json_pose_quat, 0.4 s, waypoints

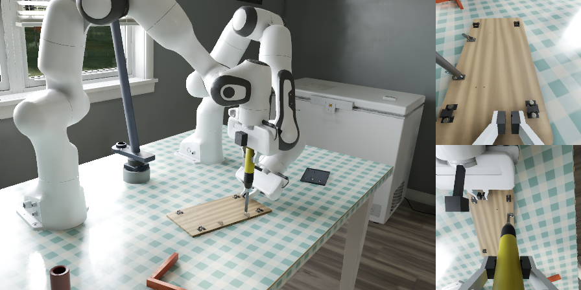R 471 18 205, -1 2 -100, 94 -34 -1, 29. L 414 110 27, -26 -73 -63, -94 34 0, 7. Camera 1085 -1031 635, -55 78 -31, 81 59 5
{"right": {"position": [0.471, 0.018, 0.205], "rotation": [0.011, -0.818, -0.574, -0.003], "gripper": 0.029}, "left": {"position": [0.414, 0.110, 0.027], "rotation": [0.352, 0.518, -0.739, 0.249], "gripper": 0.007}}

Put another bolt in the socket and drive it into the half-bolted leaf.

{"right": {"position": [0.471, 0.018, 0.201], "rotation": [0.010, -0.818, -0.575, -0.003], "gripper": 0.000}, "left": {"gripper": 0.009}}
